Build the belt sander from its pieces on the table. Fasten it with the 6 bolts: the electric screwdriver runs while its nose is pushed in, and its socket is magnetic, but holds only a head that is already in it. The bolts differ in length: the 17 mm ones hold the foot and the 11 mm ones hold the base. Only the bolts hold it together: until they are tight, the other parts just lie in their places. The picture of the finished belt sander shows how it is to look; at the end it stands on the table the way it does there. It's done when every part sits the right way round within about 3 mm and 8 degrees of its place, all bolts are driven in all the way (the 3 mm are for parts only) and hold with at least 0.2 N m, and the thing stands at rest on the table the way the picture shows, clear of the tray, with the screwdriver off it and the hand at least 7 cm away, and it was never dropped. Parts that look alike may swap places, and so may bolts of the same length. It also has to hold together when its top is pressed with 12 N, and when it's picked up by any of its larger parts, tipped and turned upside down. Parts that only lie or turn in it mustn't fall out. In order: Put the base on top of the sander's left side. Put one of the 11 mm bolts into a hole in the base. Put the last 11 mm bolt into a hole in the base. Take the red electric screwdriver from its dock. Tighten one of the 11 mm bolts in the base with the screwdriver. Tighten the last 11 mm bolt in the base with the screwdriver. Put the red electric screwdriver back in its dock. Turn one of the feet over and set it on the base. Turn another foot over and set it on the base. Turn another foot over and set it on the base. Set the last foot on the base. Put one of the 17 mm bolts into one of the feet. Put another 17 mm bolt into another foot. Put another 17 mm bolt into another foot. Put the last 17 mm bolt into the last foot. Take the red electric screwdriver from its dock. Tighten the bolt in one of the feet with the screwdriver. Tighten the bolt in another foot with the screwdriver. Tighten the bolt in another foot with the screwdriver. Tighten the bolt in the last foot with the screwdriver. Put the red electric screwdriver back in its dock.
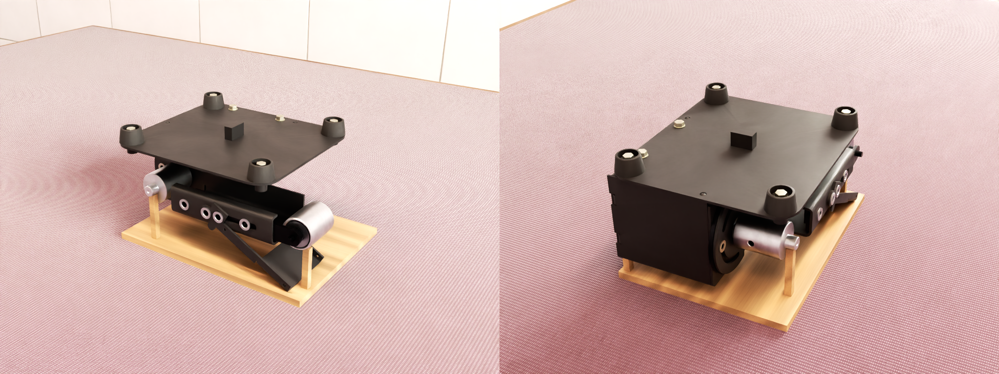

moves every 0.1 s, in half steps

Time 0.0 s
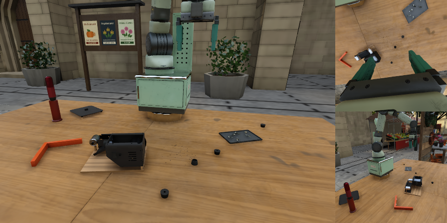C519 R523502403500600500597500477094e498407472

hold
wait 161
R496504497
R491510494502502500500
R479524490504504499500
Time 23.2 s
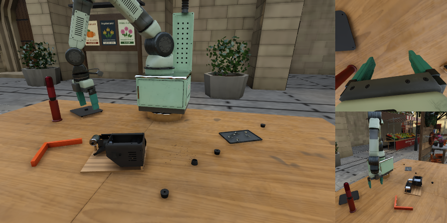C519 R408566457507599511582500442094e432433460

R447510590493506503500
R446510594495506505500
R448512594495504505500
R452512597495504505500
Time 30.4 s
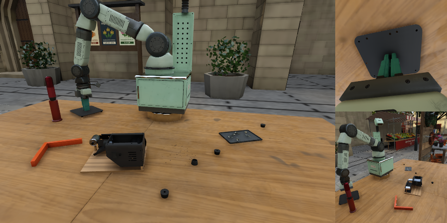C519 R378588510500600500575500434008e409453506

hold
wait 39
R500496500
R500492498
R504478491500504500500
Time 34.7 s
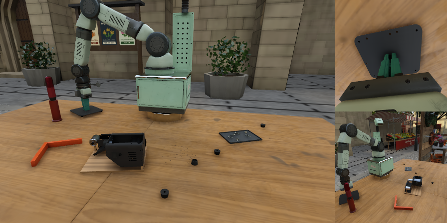C519 R378587510500600500575500434008e409453505

R510464481500510500500
R519456461500520500500
R534460439500530500500
R541466422500536500500
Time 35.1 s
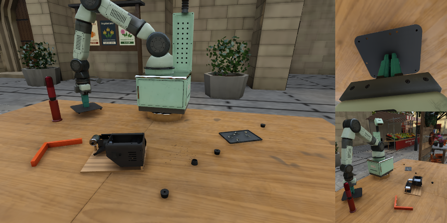C519 R383579501500600500563500423008e413445499

R541472420500538500500
R539472420500538500500
R541472420500538500500
R543472420500538500500
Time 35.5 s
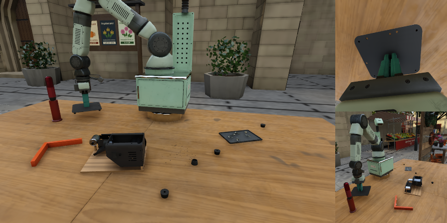C519 R391574486499600500543501410008e418439484

R546474417500540500500
R545476423500538498500
R544478425498538498500
R542478426498540500500
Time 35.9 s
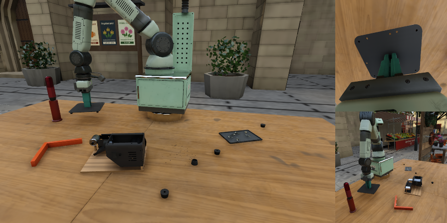C519 R401569468500600500512500401008e426434470

R544480427500540500500
R541482430500538500500
R541484430500538500500
R541484432500538500500
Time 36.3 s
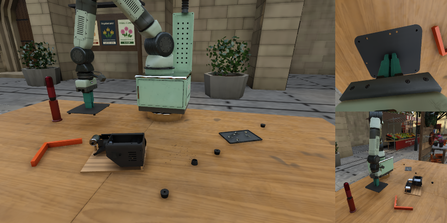C519 R410566454499600500484500401008e436431457

R541484432500538500500
R542484435500538500500e564496441
R540484436500538500500
R542486435500538500500
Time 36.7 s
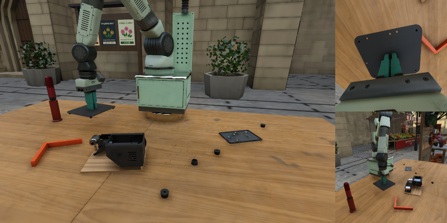C519 R418563440499600500457500410008e449429445

R547486431500538500500
R549488432500538500500
R549490432500538500500
R549492430500540500500
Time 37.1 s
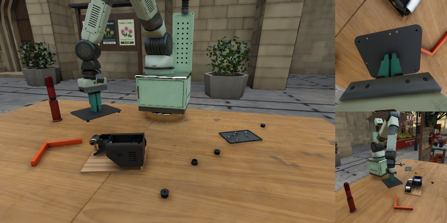C519 R429561426499600501434500425008e464430436

R549492432500540500500
R553492430498538500500
R556494429498538500500
R555496431500540500500
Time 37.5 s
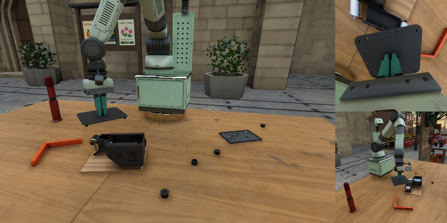C519 R438560413500600500417500444008e479432429

R555496431500540500500
R557496433500538500500
R559496432500538500500
R562500428500540500500
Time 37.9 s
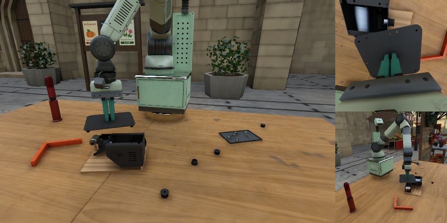C519 R452559397500600500404500472008e495437424

R560502430500540500500
R552508440498534500500
R541514453498526500500
R521514473500516500500
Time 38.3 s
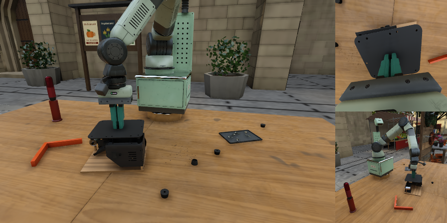C519 R461561387500600500400500493008e506443421

R508510489
R500506500
hold
hold
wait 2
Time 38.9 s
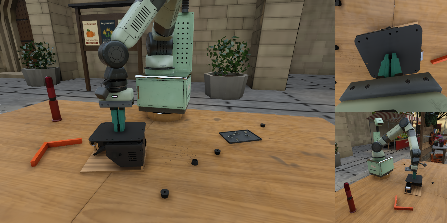C519 R462563386500600500400500495008e506445420

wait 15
R498500498
R498504498
R498504500
R500504500
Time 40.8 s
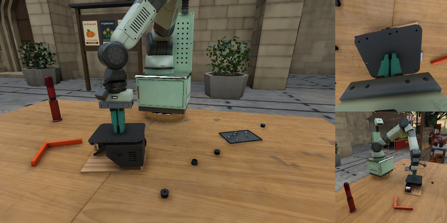C519 R462564385500600500400500495008e506446419

R500504500
R500504500
R500504502
R500506502
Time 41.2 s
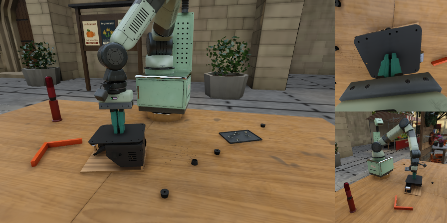C519 R462565385501600499400501496008e505446419

R500508502
R500496500500500500500
R500494500502500502500
hold
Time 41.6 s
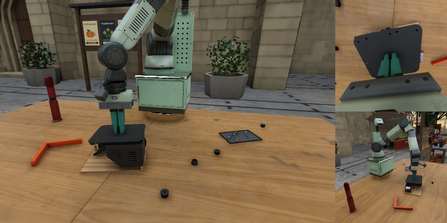C519 R462565385500600500400500496008e505446419

hold
hold
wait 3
R498498500
R498500498
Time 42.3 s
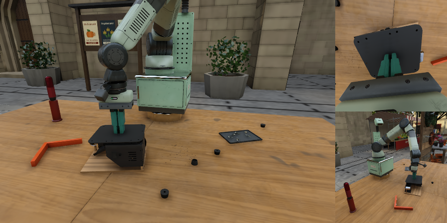C519 R461565385500600500400500496008e506446419

hold
R502502498
R502500500
R504500503
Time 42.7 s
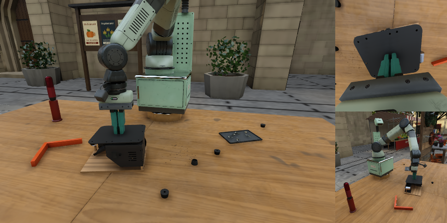C519 R462565385500600499400500496008e505446419

hold
R501500504
hold
R499500504
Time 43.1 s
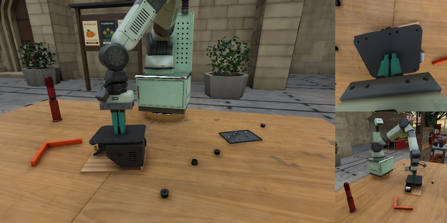C519 R462565386500600500400500496008e505446419

R498498502
R495498503
R496500501
R496500501
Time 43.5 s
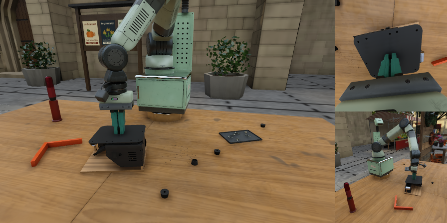C519 R462565386500600499400500495008e505446419

R496500499
hold
R496500497
R499500496
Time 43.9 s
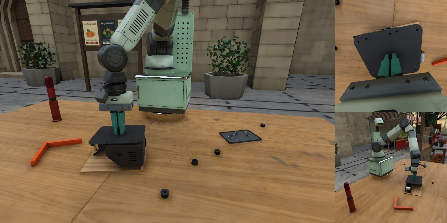C519 R462566386501600500400501495008e505446418

R498500498
R500498500
R500498502
hold
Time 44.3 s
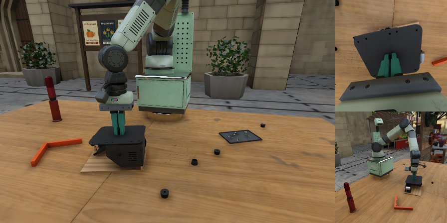C519 R462566386500600500400500496008e505447418

hold
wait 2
Re475486506
hold
R498500498
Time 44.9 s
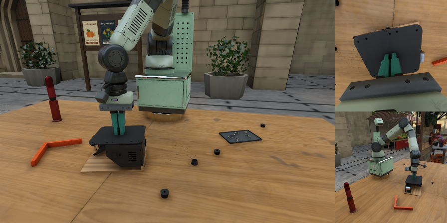C519 R462566386500600500400500496008e502445419

R500500498
R500502498
R500504498
R500498500
hold
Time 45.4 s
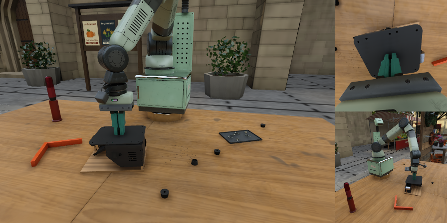C519 R462566386500600500400500496008e502445419

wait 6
R500498498
R500500498
R500502498
R500504500
R500506500
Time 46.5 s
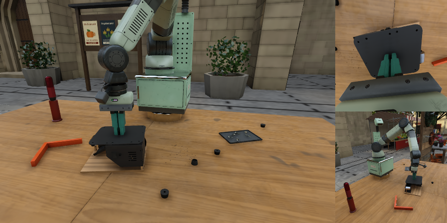C519 R462566385500600500400500495008e502445419

R500498500
hold
hold
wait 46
R500498500502500502500
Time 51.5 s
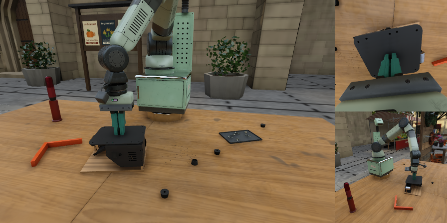C519 R462566385500600500400500495008e502445419

R500498500504500503500
R500498500506500503500
R500500500504500501500
hold
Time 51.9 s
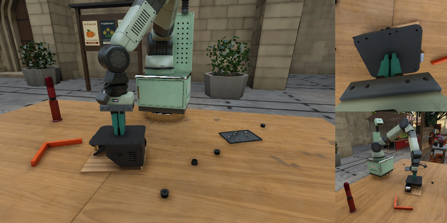C519 R462566385499600503400499495008e504446418

R500502502
R500502500
R500504500
R500506500
R500498500
hold
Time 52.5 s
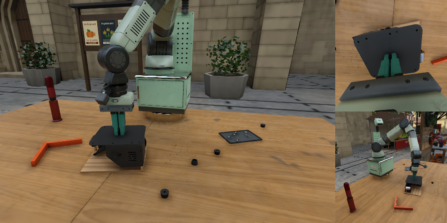C519 R462566386499600503400499495008e504446418

hold
hold
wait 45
R500500500500500500514
R500500500500500500509
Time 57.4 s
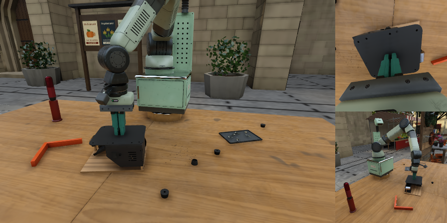C519 R462566385499600503400499495010e504446418

hold
hold
hold
hold
R500496500500500500540
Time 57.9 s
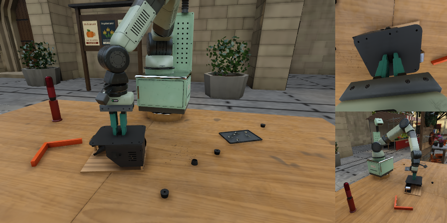C519 R462566385499600503400499495017e504446418

R500488500500500500540
R500474498500500500538
R500456498
R500448498
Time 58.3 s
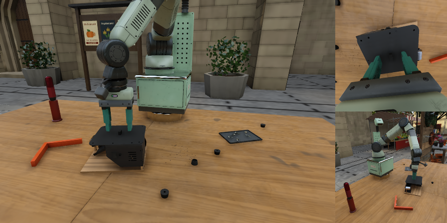C519 R462561385499600503400499495059e505443421

R500458502
R502474502
hold
R500496500
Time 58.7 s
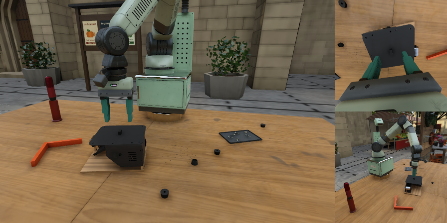C519 R462555385499600503400499495060e506440424

hold
hold
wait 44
R500500500500500500534
R508500503500496500500
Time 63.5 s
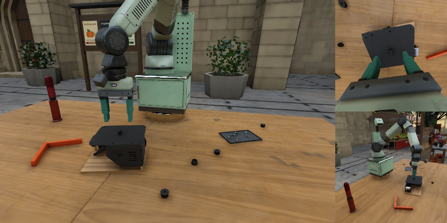C519 R462555386499600503400499495070e506440424

R521502508500492500500
R542506516500484500500
R561508521500476500500
R578510527500468500500
